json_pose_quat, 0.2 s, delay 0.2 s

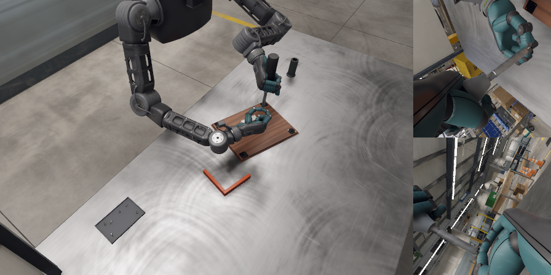R 535 -63 183, -30 92 24, 95 31 2, 0, tips 18 39 106, 19 52 108, 7 45 63, -10 43 56. L 596 -50 307, 89 39 -24, -30 89 34, 0, tips 37 -64 103, 20 -34 73, 5 -34 72, -9 -30 68. Base. Camera 936 -801 962, -45 47 -76, 72 69 0
{"right": {"position": [0.535, -0.063, 0.183], "rotation": [0.634, -0.357, -0.501, -0.469], "gripper": 0.000, "thumb": [0.018, 0.039, 0.106], "index": [0.019, 0.052, 0.108], "middle": [0.007, 0.045, 0.063], "ring": [-0.010, 0.043, 0.056]}, "left": {"position": [0.596, -0.050, 0.307], "rotation": [0.572, -0.022, 0.787, 0.229], "gripper": 0.000, "thumb": [0.037, -0.064, 0.103], "index": [0.020, -0.034, 0.073], "middle": [0.005, -0.034, 0.072], "ring": [-0.009, -0.030, 0.068]}, "base": [0.000, 0.000, 0.000]}

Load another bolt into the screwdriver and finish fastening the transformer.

{"right": {"thumb": [0.019, 0.043, 0.104], "index": [0.020, 0.048, 0.105], "ring": [-0.010, 0.042, 0.056]}, "left": {"position": [0.596, -0.051, 0.301], "rotation": [0.570, -0.021, 0.789, 0.228], "thumb": [0.035, -0.075, 0.096], "index": [0.021, -0.043, 0.055], "middle": [0.006, -0.044, 0.053], "ring": [-0.009, -0.042, 0.048]}}
